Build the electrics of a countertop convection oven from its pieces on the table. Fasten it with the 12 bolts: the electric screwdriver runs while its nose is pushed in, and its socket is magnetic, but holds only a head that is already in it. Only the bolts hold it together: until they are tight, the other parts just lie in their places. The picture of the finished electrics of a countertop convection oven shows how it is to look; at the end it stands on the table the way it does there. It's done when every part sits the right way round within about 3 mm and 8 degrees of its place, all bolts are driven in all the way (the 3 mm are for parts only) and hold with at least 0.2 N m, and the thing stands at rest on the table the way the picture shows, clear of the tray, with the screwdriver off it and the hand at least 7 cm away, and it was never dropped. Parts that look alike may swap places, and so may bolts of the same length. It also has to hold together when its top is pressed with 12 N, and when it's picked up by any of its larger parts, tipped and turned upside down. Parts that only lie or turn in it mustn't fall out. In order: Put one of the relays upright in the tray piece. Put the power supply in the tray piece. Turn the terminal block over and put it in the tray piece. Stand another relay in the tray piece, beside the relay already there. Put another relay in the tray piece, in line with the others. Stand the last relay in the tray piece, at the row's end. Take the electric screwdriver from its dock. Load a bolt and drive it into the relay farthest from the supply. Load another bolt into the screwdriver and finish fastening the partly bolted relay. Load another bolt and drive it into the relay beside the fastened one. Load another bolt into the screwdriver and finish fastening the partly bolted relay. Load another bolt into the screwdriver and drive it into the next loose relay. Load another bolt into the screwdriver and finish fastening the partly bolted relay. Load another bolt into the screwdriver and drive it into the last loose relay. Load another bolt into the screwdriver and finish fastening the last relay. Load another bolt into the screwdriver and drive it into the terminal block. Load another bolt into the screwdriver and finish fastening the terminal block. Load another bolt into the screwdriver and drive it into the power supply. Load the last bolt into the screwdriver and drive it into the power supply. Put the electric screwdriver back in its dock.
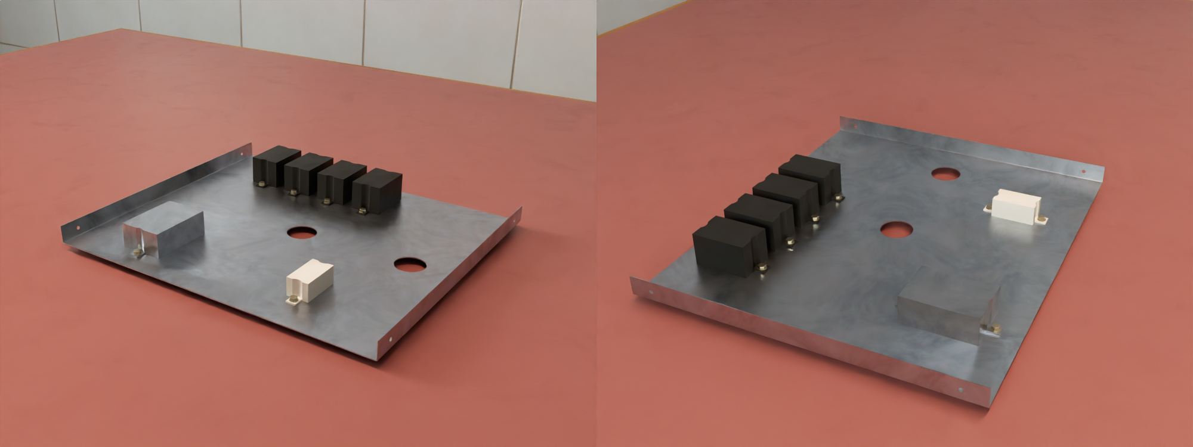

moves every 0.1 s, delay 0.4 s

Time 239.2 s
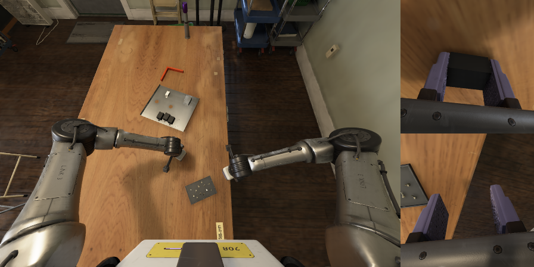C568 R537672267501600499591500541056e612597278 L467690292500600501416500555044e400598285 E500569

L498489523500475500500
L498494527500471500500
L497497528500469500500
L497497528500469500500
L497497529500468500500
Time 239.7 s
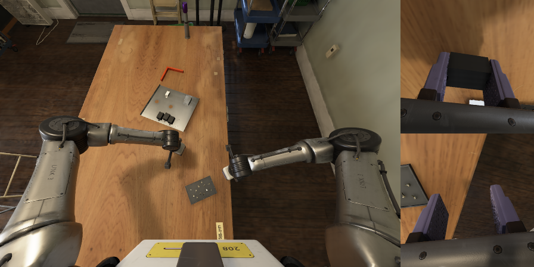C568 R530675269501600499592500540056e605599278 L460684301500600500405500531044e391596287 E500569

L497497529500469501500
L497497528501469501500
L497496528501469500500
L497496528500469500500e507500504
L497495528500469500500
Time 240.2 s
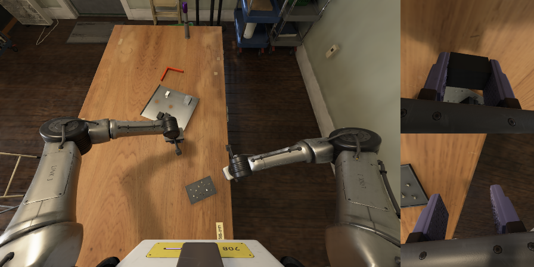C568 R530674269501600499592500540056e605599278 L459682316500600499403500475044e392598287 E500569

L498494529501469500500
L497495529500470500500
L497499528500473500500
L497503527500478500500
L498507523501485500500
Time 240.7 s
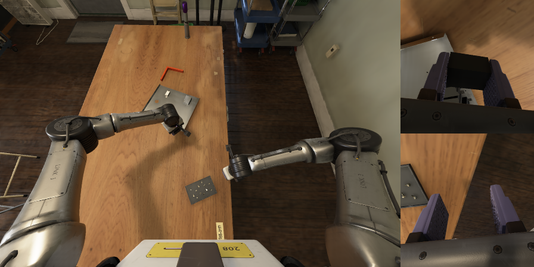C568 R530674269501600499592500540056e605598278 L457680331500600500432500427044e396599289 E500569

L498508519501491500500
L499507513
L499505508
L500503504
hold
